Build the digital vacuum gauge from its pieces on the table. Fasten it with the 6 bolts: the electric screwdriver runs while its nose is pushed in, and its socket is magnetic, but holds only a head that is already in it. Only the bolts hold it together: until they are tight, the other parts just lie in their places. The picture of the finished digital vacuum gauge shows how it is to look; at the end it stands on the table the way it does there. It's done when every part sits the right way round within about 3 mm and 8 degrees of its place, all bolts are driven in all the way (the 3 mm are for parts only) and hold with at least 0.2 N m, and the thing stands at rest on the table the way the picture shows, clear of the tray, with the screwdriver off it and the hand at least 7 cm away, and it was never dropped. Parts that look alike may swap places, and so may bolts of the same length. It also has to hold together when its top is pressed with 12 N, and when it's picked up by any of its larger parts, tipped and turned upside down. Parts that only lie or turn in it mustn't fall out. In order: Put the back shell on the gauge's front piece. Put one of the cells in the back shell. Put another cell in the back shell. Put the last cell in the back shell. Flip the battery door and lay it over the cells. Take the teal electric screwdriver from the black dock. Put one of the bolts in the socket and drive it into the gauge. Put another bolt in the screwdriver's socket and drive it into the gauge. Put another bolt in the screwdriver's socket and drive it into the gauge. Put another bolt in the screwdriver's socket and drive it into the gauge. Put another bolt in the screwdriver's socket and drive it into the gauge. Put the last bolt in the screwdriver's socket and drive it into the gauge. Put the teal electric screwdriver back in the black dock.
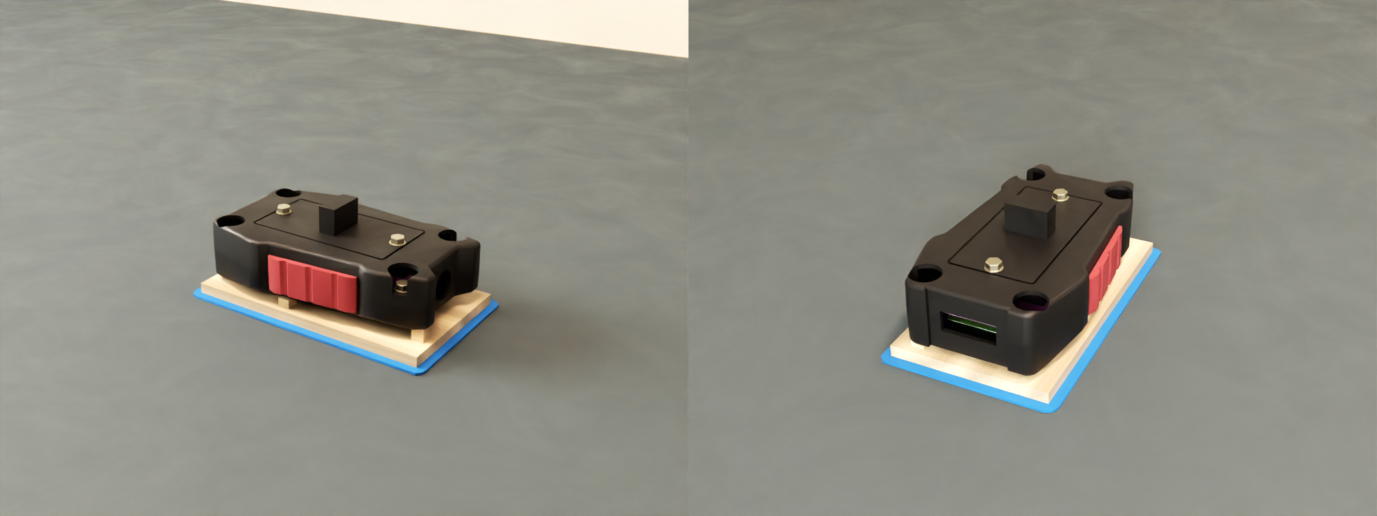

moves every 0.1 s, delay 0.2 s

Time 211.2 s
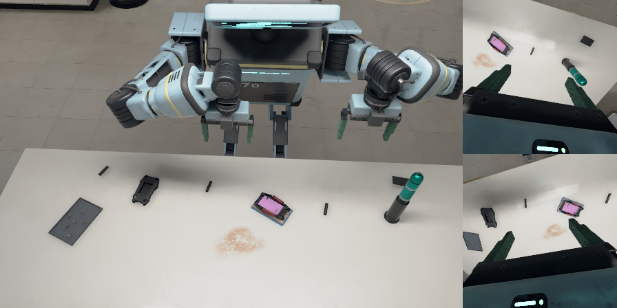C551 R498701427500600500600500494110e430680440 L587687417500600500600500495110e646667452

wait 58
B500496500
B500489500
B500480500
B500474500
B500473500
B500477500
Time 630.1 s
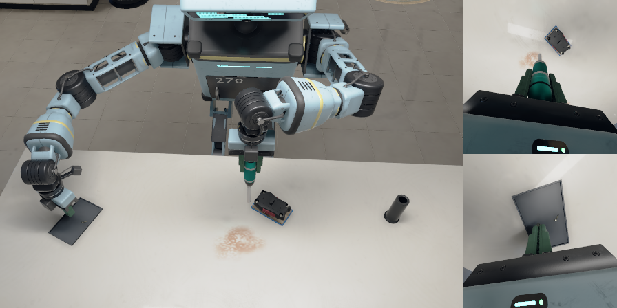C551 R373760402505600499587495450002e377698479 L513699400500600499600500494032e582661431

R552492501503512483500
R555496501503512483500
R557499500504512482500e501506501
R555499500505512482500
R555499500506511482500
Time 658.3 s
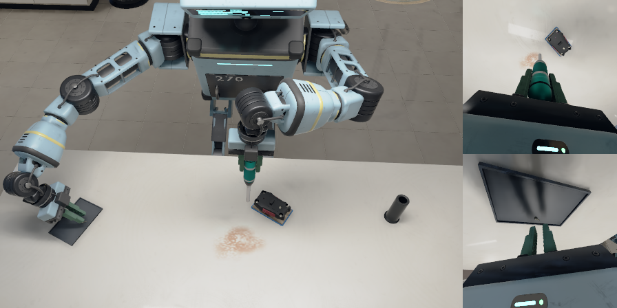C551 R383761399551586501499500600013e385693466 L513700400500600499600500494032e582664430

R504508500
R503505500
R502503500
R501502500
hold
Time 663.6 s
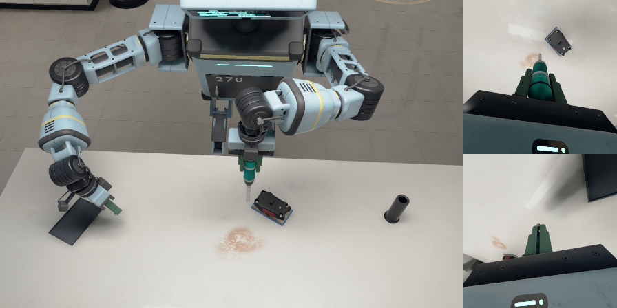C551 R416751399543590497429536560003e378684474 L513700400500600499600500494032e582663430

R550497502478473484500
R550497502477474484500
R549497502475476484500
R550497502474477484500
R550497502472479484500
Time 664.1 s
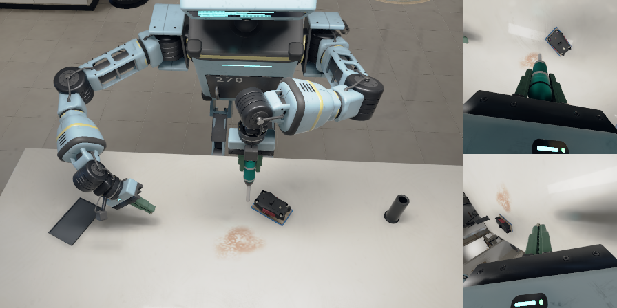C551 R440750399567574495426567506002e380692472 L513700400499600499600500494032e582663430

R550496501471481484500e512523493
R549496502470483485500
R548495502469484485500
R548496503468486485500
R548496502467488484500
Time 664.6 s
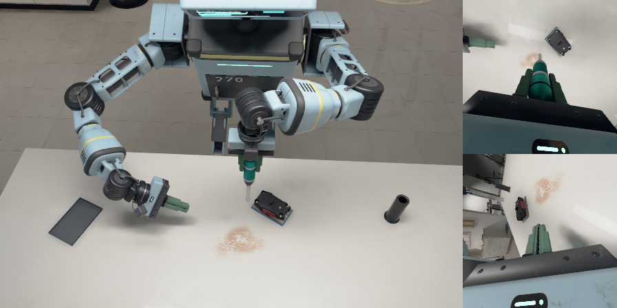C551 R467748400587549494456570444002e386704469 L513700400500600499600500494032e582663430

R548495501466491484500
R547495500467493485500
R545496500471495488500
R541497500477497490500
R535498500484498493500
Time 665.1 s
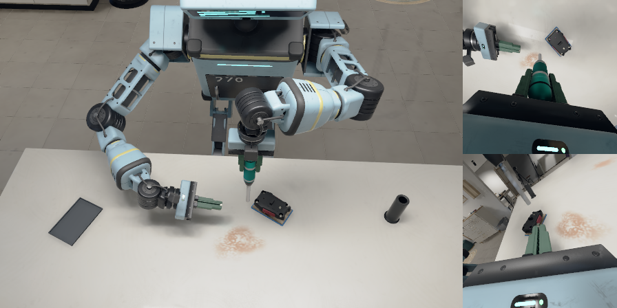C551 R495746400598517494490525404002e399724467 L513700400500600499600500494032e582663430

R527500500491499497500
R517500500497500499500
R510500500
hold
hold
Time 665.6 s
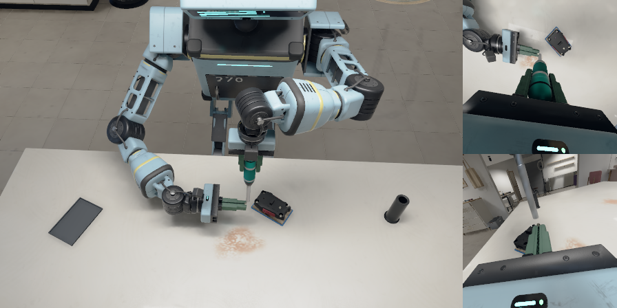C551 R512745400600505495495500400002e412733465 L513700400500600499600500494032e582663430

hold
R500500500
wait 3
R500499501
R500498501
R500496501
R500495501
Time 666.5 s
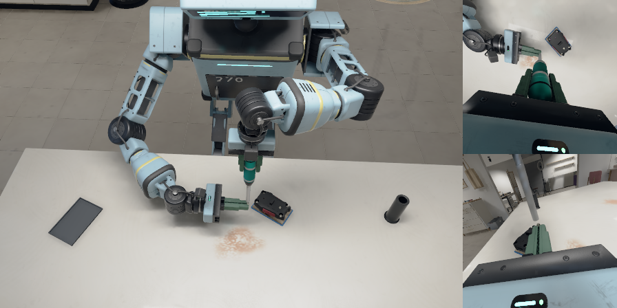C551 R513745400600505495495500400002e413733464 L513700400500600499600500494032e582663430

R500495501
R500497501e497496498
R500497500
R499496500
R499496500
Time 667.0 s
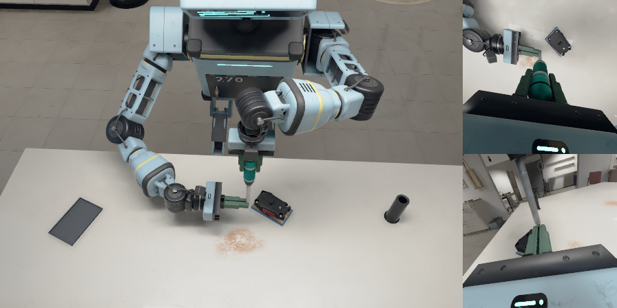C551 R513743400600505495495500400002e411732464 L513700400499600499600500494032e582663430

R500495500
R500494500
R500493500
R500494500
hold
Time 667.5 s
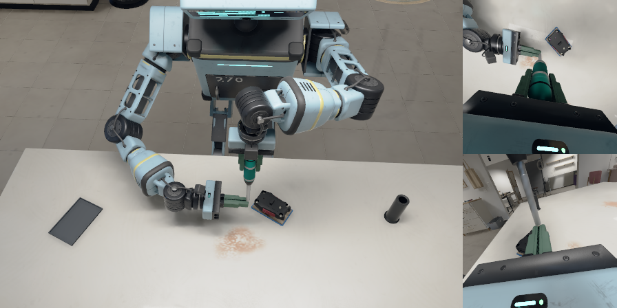C551 R513741400600506495495500400002e410731463 L513699400499600499600501494032e582663430

R501498500
R500501500
R500502500
hold
R500500501
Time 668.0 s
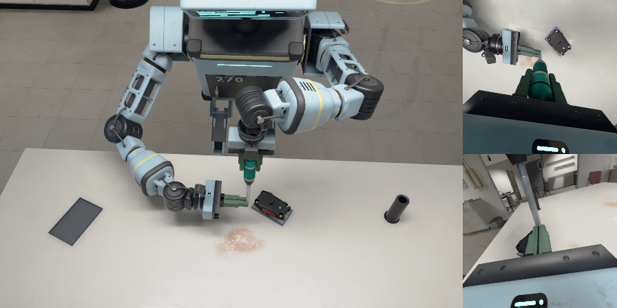C551 R513741400600506495495500400001e410730463 L513699400499600499600500494032e582662430

hold
hold
hold
hold
hold
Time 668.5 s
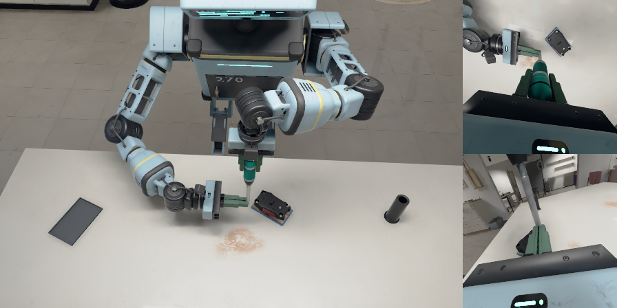C551 R513741400600506495495500400001e410731463 L513699400500600499600500494032e582663430

hold
R500500500500500499515
hold
hold
hold
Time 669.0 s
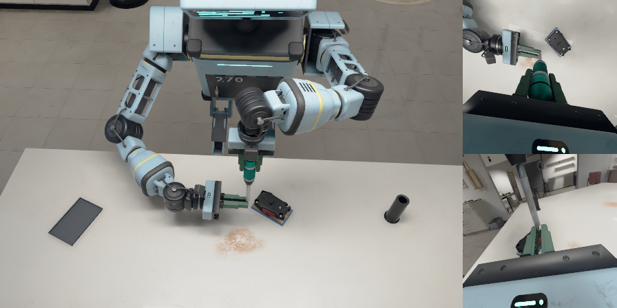C551 R513741400600505494494500400007e411731464 L513699401500600499600500494032e582663430

hold
R500502500
R500503500
R499506500
R499510500
R500514501499499502500 L501500501
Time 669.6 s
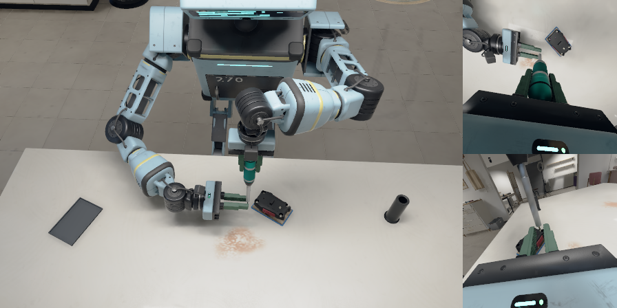C551 R513742400600505495495500400016e411731464 L513700400500600499600500494032e582663430

R504516502499497503490 L502501502
R513516504499492507500 L507506508
R524515507498487512500 L513511514
R534512509496482516500 L519517520
R540511511496478519500 L522522524
